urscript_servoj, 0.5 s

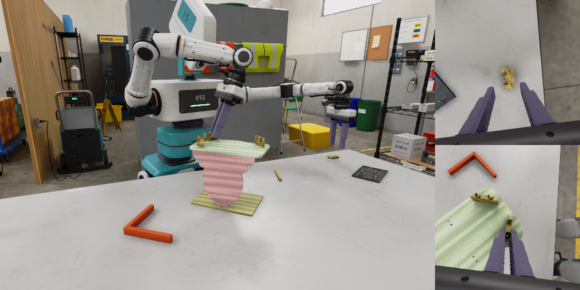R joints 135 10 -123 82 -50 100 159, 437 -137 198, -10 -36 -93, -97 26 1, 9. L joints 98 63 -91 65 -89 97 -103, 503 518 68, 0 0 -100, -97 26 0, 50. Torso joints 205. Base. Camera 1147 -659 409, -77 58 -27, 60 80 0
servoj([2.3482, 0.1705, -2.1408, 1.4314, -0.8806, 1.7434, 2.7763]) # right
rq_move(237) # right
servoj([1.7118, 1.1024, -1.5953, 1.1400, -1.5561, 1.6906, -1.7980]) # left
rq_move(156) # left
set_torso([0.205])
set_base([0.000, 0.000, 0.0000])

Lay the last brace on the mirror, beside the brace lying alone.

servoj([2.3528, 0.1707, -2.1385, 1.4237, -0.8778, 1.7529, 2.7704]) # right
rq_move(211) # right
